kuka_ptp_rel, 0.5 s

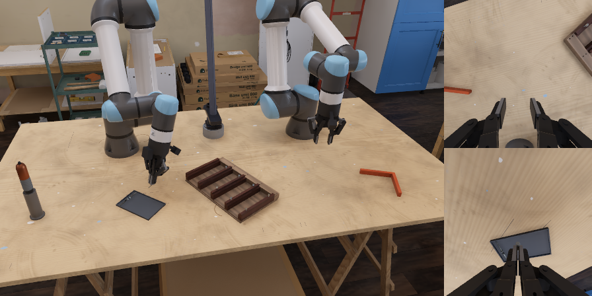R joints 9 -4 141 144 106 67, 409 -294 842, 16 -26 -95, 85 53 0, 2. L joints -8 -15 126 112 89 -23, 430 330 951, 0 0 -100, -26 -97 0, 40. Camera 1469 -269 1615, -83 18 -53, 20 98 1

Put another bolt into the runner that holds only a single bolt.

R: PTP_REL {A1 -11.33, A2 -0.35, A3 -5.05, A4 -20.11, A5 -40.92, A6 3.25}
R: GRIP(0.0)
